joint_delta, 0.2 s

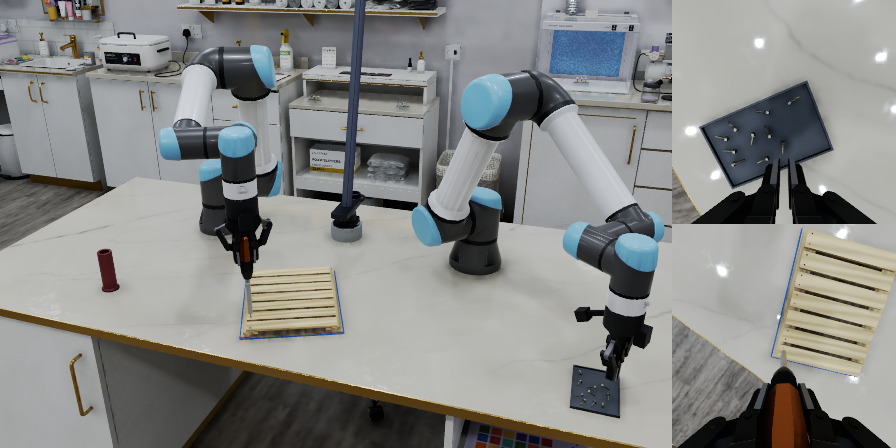R joints 24 23 82 105 90 -15, 594 -40 215, 0 0 -100, -62 78 0, 31. L joints -49 27 102 128 90 17, 553 784 58, 0 -1 -100, -92 40 0, 8. Camera 1807 642 905, -85 -32 -41, -34 94 -2

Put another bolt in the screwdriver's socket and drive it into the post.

R500500499499500500490 L501501504508501500501
